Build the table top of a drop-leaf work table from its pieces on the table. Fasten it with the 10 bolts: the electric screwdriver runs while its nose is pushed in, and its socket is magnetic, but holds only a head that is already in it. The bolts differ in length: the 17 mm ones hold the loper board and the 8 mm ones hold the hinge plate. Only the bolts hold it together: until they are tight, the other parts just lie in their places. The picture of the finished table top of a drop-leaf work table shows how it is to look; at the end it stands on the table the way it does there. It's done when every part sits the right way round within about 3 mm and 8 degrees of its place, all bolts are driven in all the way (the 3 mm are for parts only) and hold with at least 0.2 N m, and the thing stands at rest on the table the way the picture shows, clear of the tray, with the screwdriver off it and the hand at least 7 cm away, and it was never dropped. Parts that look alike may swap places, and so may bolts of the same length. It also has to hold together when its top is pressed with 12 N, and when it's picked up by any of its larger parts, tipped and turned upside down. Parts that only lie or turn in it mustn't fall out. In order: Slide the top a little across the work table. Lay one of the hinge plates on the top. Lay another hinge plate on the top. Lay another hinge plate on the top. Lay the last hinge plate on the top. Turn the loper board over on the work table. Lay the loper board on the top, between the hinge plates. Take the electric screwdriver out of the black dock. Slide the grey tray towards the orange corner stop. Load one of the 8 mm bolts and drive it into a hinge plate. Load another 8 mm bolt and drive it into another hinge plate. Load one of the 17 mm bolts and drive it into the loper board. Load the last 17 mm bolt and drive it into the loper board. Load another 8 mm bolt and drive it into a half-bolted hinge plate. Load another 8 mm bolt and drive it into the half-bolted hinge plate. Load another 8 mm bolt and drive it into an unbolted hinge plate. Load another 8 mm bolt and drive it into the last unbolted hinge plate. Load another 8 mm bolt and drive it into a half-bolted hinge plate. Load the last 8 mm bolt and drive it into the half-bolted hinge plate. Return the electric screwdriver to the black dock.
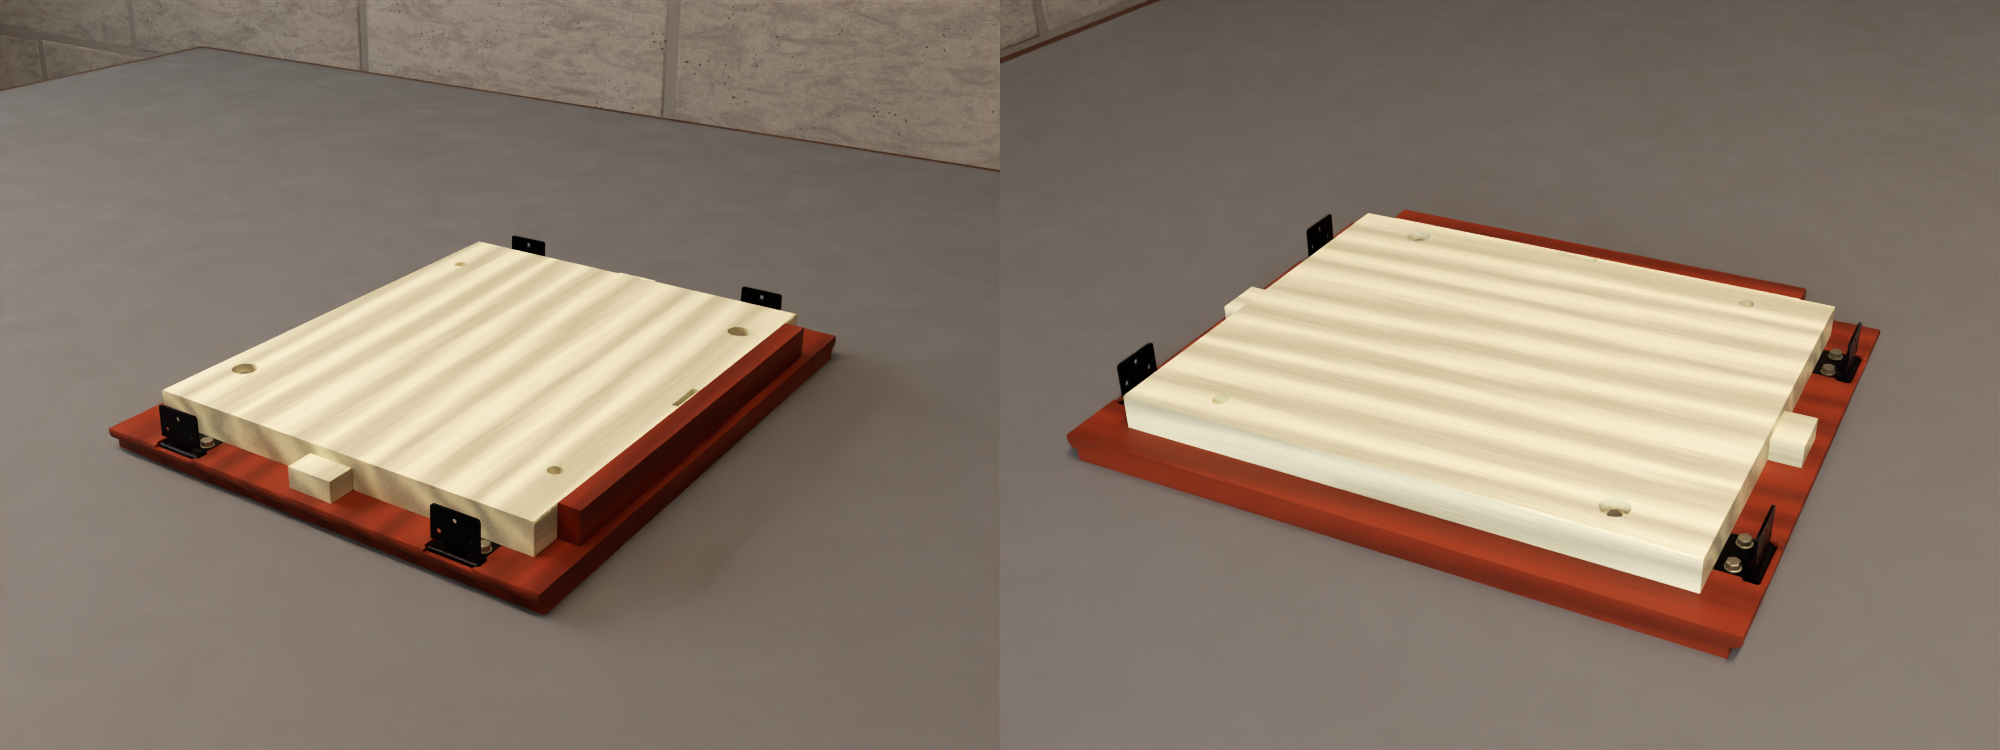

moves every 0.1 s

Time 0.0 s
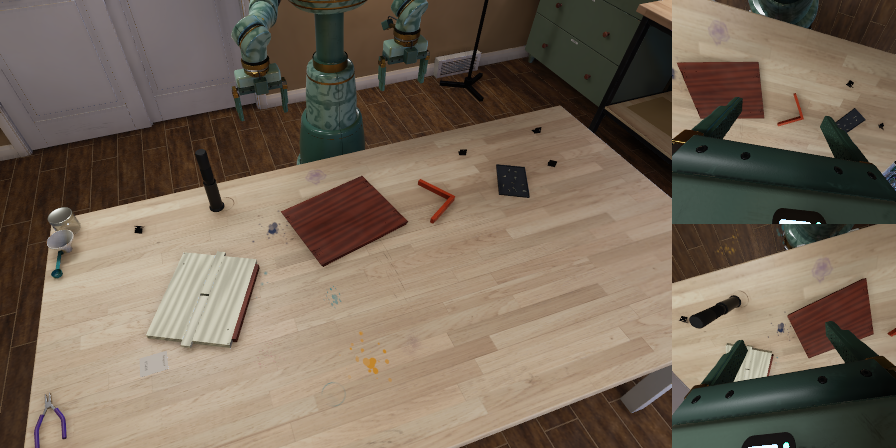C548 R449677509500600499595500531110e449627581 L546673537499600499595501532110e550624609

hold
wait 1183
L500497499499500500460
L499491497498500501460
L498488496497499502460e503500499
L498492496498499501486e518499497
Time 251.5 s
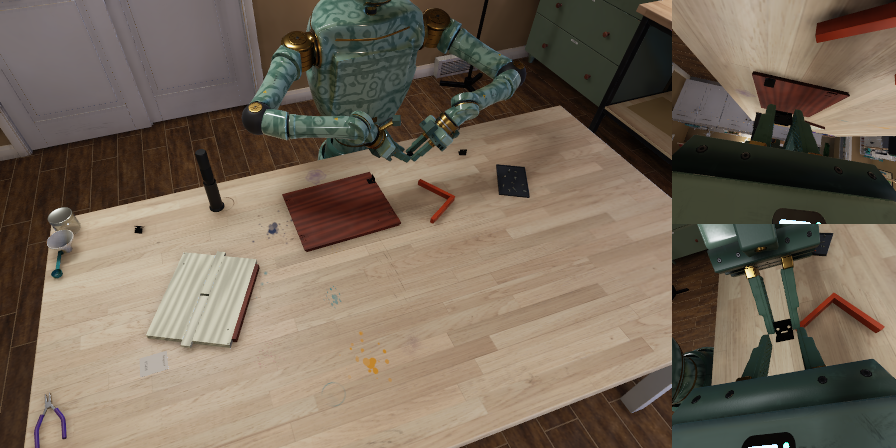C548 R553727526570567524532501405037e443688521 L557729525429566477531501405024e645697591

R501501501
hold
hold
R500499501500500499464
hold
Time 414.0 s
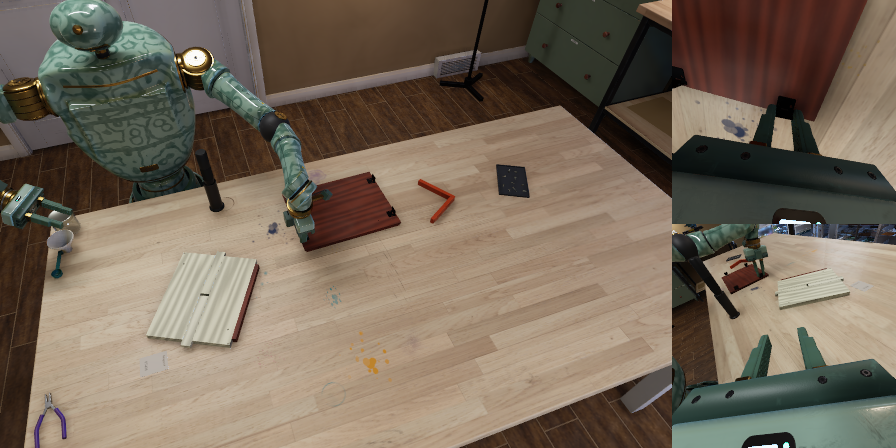C548 R319717451592539491490501401038e209677493 L473753463494599513534514407024e453700525

hold
L501502499498500499500
L501502499496500498500
L501502500494500498500
L501502500493500498500
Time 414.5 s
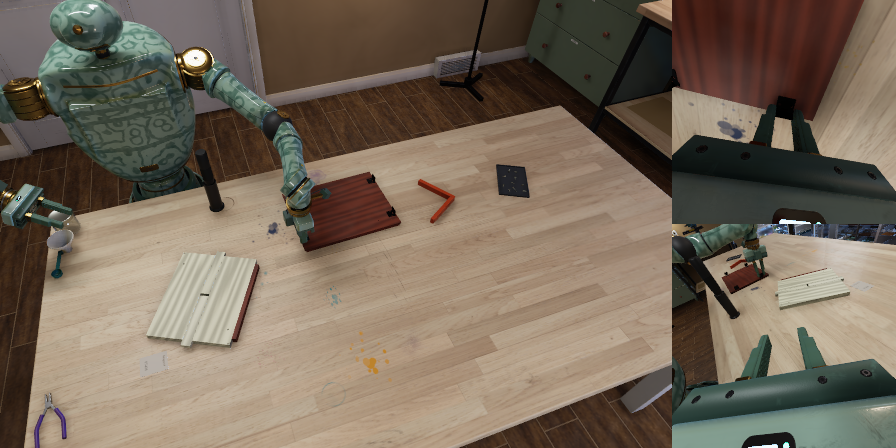C548 R319717451592539491490501401038e210677493 L473753462497600506535507406024e455701528

L501502501494500498500
L500502501495500498500
L500502502
hold
hold
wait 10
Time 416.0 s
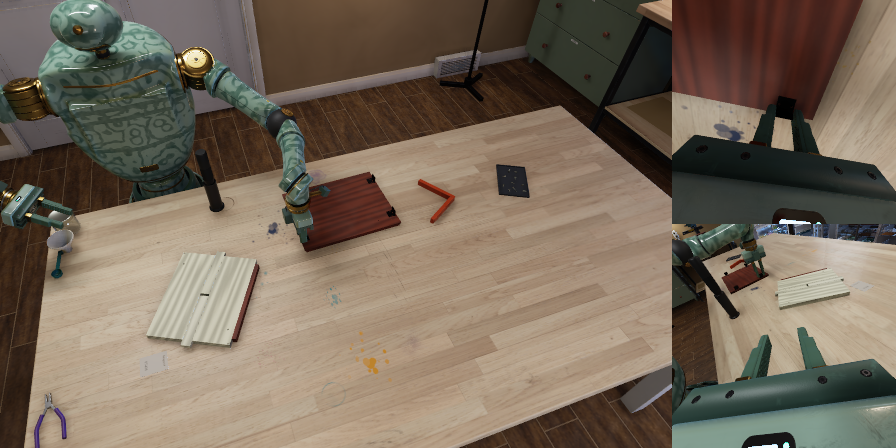C548 R319717451592539491490501401038e209677493 L473753462499600500535501406024e457703534

hold
hold
L500501501
L500500501500500500514
L500500501500500500513
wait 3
L500495500
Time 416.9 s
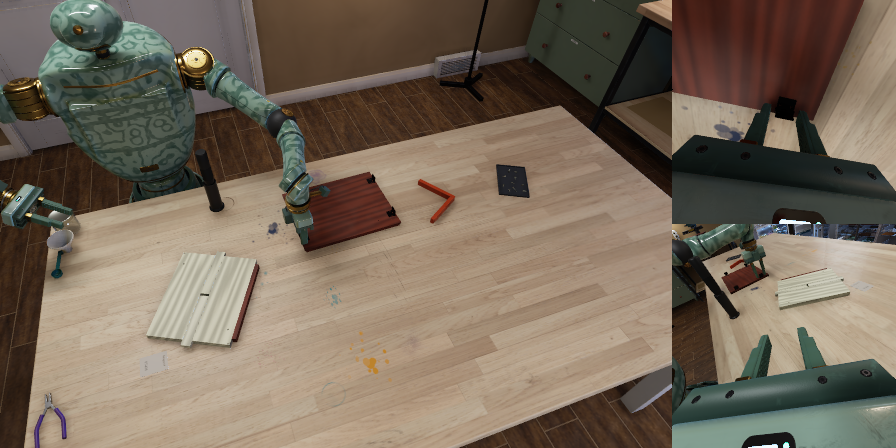C548 R319717451592539491490501401038e209677493 L473753462499600501535501406037e457703534

L500490500
L499483500
L499477500
L500479501
L501484501
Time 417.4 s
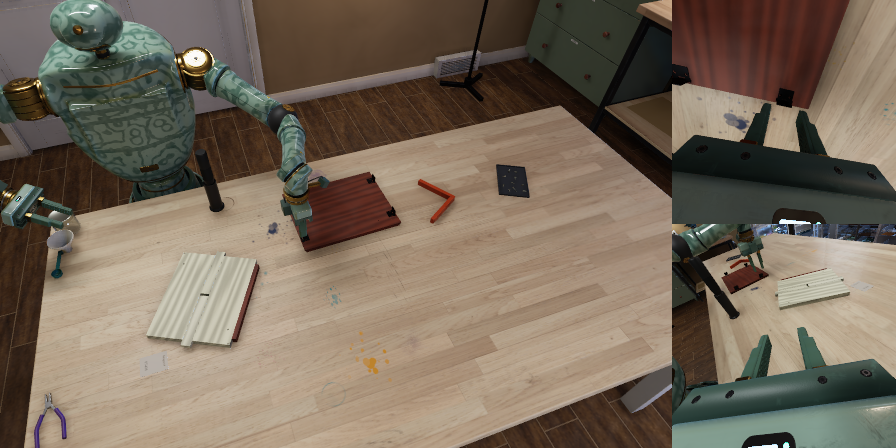C548 R319717451592539491490501401038e209677493 L473744462499600500535501406037e459699534

L500491501
hold
hold
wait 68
L500500500
L500503500500500499500
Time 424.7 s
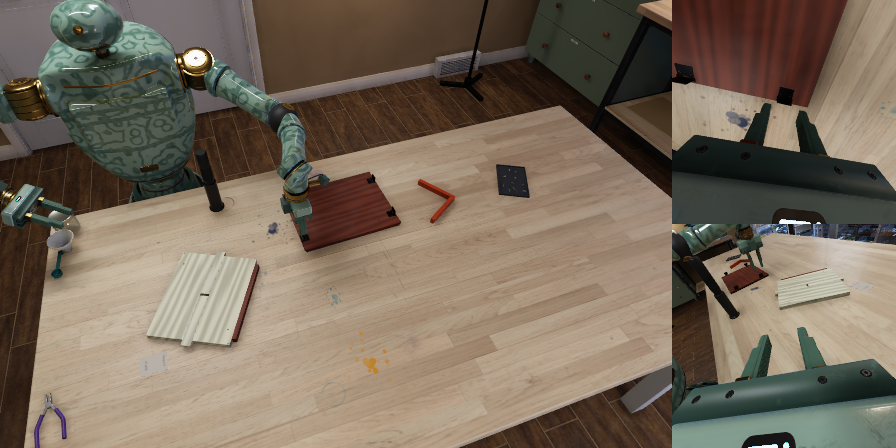C548 R319717451592539491490501401038e209677493 L473743462499600501535501406037e459698533

L500507500500500498500
L500512501501500497500
L500514501501500496500
L500516501501500496500
L500514501
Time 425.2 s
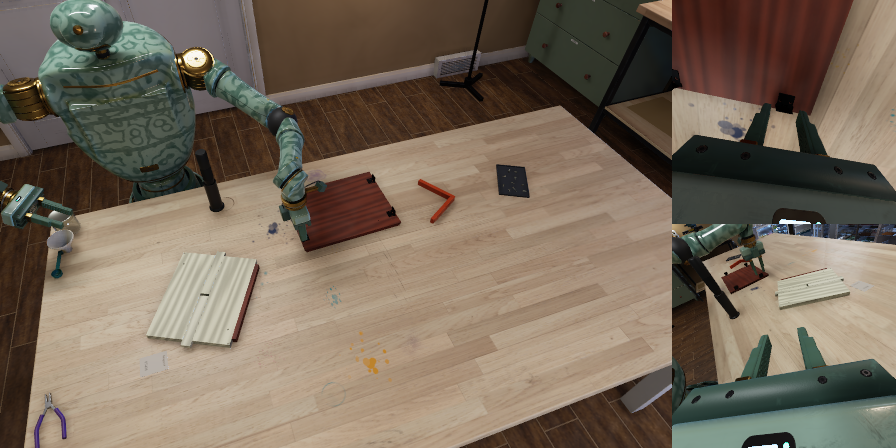C548 R319717451592539491490501401038e209677493 L473750462505600502535500406037e458701533

L500511501500500499500
L500508501
L500505500
L500502500
hold
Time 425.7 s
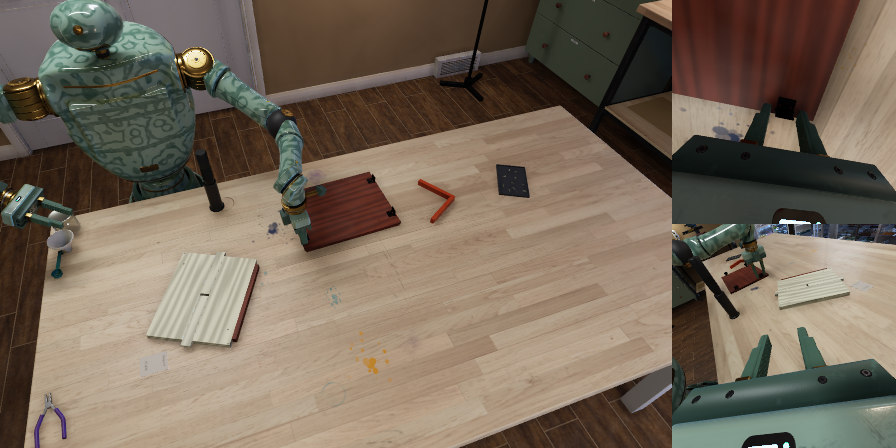C548 R319717451592539491490501401038e209677493 L473753462505600502535500406037e457703534

hold
L500499500500500500464
hold
hold
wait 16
L500498500
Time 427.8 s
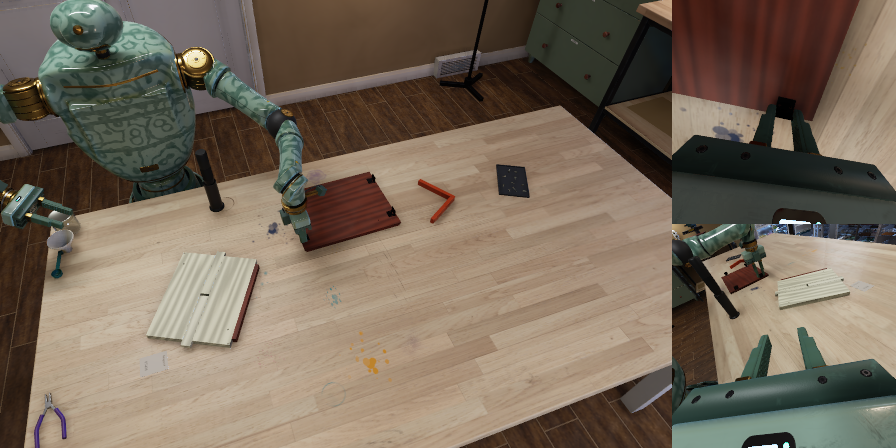C548 R319717451592539491490501401038e209677493 L473753462505600502535500406024e457703533

L500495500
L499491500
L497489500499500502500
L496488500499500504500
L497490500499500505500
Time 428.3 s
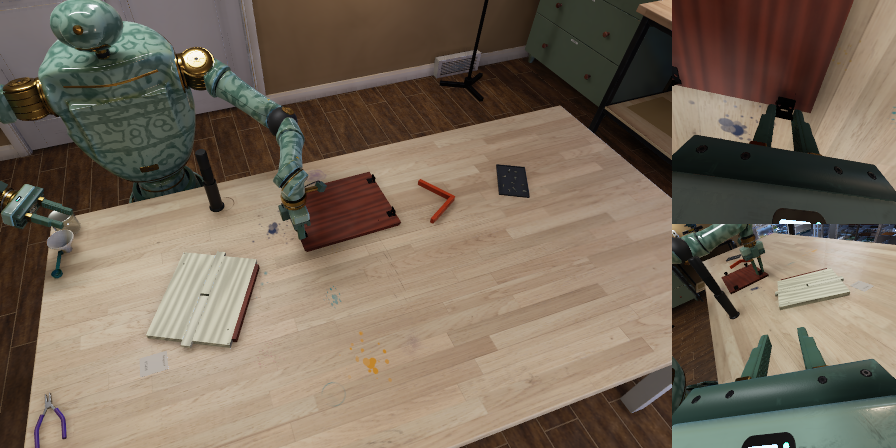C548 R319717451592539491490501401038e209677493 L472748462502600501534500406024e458701534

L497493500499500504500
L498495500
L499498500500500501500
hold
hold
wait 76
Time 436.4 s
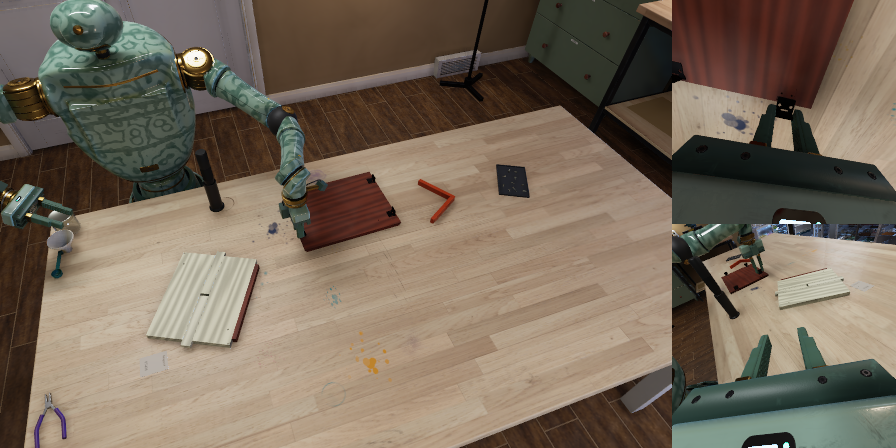C548 R319717451592539491490501401038e209677493 L471747462499600501535501406024e458700533

L500500501501500500500
L501501501
L501502501502500500500
L502503501504500501500
L502504501505500501500
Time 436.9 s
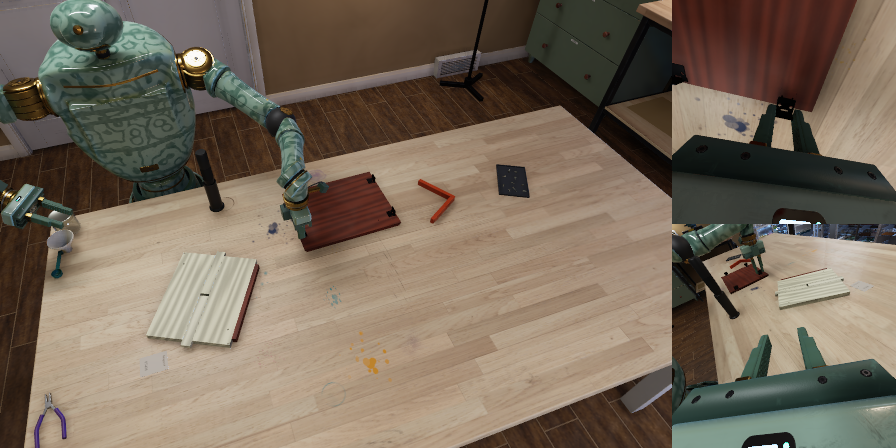C548 R319717451592539491490501401038e209677493 L472749462497600505534506406024e457700531

L502505501505500500500
L502504501504500500500
L502504502504500500500
L502504502504500500500
L501504501503500500500
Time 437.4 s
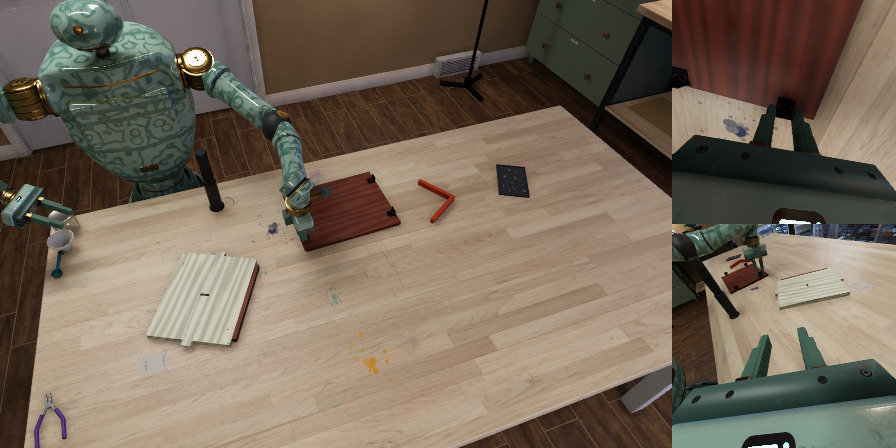C548 R319717451592539491490501401038e209677493 L473751463497599513534513407024e454699527

hold
L500501500
L499502500
hold
L499501500
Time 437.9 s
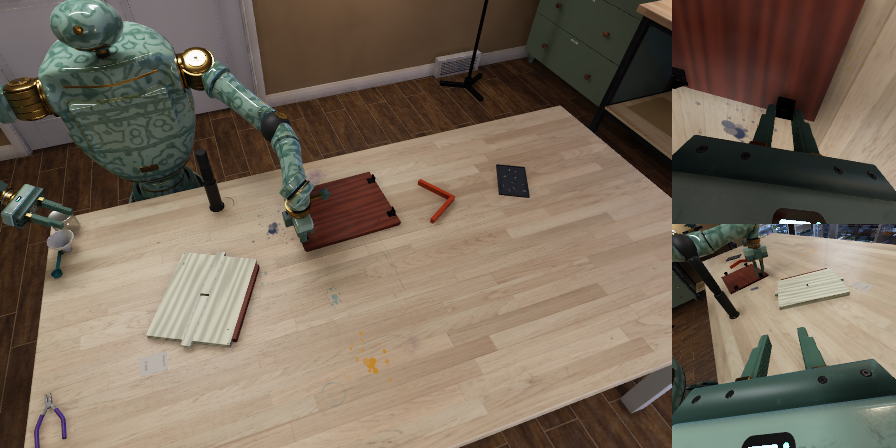C548 R319717451592539491490501401038e209677493 L473752463497599514534514407024e454700526

L499501501
L499502501
L499502500500500501500
L499502500
L500499500500500500500
